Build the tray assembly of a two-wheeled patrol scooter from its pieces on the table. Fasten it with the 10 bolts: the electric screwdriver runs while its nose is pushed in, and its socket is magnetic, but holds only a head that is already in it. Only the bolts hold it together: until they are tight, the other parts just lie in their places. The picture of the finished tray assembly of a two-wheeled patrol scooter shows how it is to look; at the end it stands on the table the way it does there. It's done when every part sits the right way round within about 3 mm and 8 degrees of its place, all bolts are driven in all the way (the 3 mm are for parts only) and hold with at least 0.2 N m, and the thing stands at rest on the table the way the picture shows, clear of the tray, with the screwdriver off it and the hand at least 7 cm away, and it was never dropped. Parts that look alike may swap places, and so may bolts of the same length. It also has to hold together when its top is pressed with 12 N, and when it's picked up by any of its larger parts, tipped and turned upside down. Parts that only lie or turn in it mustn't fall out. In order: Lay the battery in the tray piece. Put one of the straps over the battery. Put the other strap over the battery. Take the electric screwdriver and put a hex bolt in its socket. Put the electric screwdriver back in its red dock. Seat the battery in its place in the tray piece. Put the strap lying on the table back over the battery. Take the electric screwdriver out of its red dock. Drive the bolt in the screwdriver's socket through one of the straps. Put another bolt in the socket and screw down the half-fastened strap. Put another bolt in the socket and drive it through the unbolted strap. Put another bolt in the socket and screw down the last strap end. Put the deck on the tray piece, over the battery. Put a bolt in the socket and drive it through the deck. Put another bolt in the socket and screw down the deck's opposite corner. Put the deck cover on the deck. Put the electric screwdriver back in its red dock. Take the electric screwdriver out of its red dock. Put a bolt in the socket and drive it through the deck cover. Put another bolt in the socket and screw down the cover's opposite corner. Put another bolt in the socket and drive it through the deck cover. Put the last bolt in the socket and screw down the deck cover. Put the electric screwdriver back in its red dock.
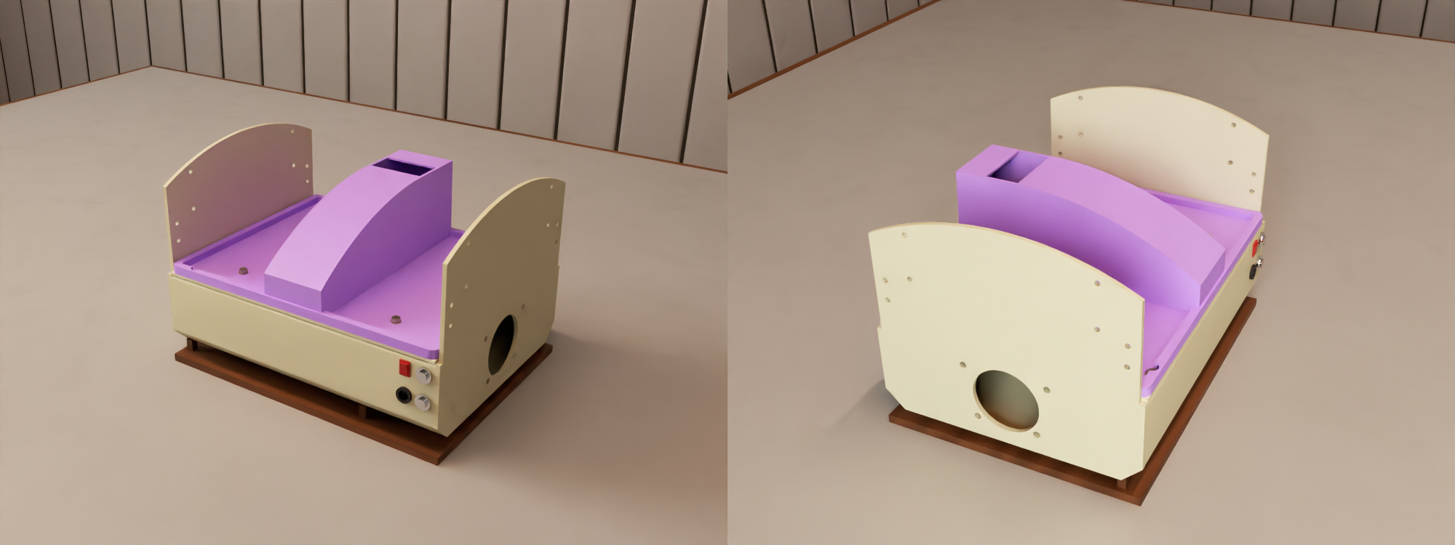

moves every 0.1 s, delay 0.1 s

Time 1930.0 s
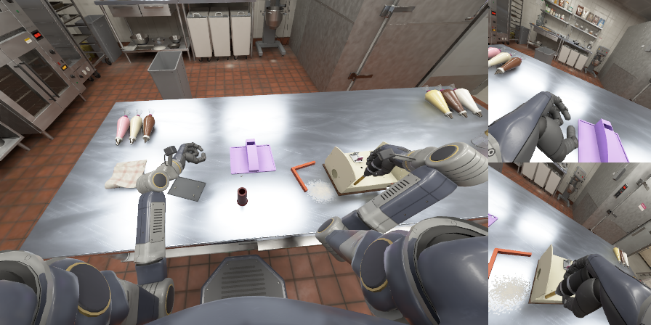C554 R611618328502600506526494596026t510528623i525568625m505570625r490543556l478542551e568629274 L460630355575550543550500413004t518467607i518440608m507457574r490460566l479461559e444636238

hold
Rt505529489
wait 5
Rt504529489
hold
hold
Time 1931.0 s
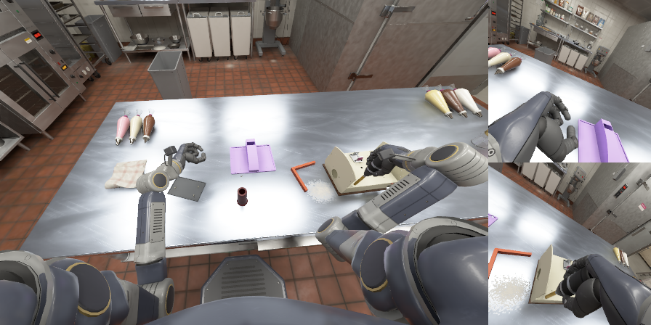C554 R611618328502600506526494596026t509528623i525568625m505570625r490543556l478542551e568629274 L460630355575550543550500413004t518467607i518440608m507457574r490460566l479461559e444636238

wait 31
Ri497487496
hold
hold
hold
hold
hold
hold
hold
hold
hold
hold
hold
hold
hold
hold
hold
hold
hold
hold
hold
hold
hold
Rt505528489
R499494506m501484493
R499488515
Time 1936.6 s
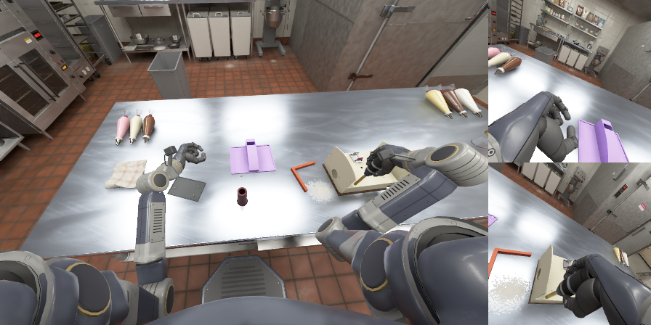C554 R611617329502600506526494596026t509528623i525568625m505570625r490543556l478542551e568629275 L460630355575550543550500413004t518467607i518440608m507457574r490460566l479461559e444636238

R498483524m500484493
R496480530501500499500
R495477533
R495475533i497488497
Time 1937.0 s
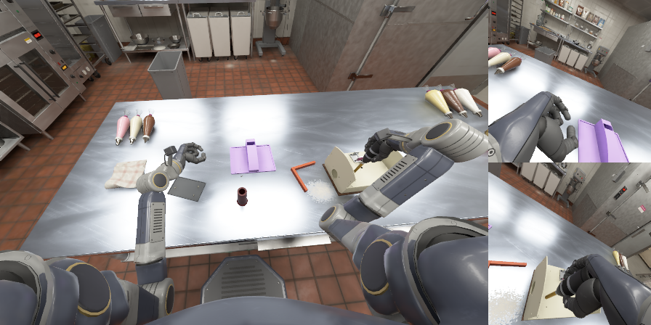C554 R610610342502600507525493596026t509528623i525568625m505570625r490543556l478542551e572622285 L460631355575550543550500413004t518467607i518440608m507457574r490460566l479461559e444636237

R495475533501499500500
R495477534502499500500
R492478533503499499500
R487479531505499498500
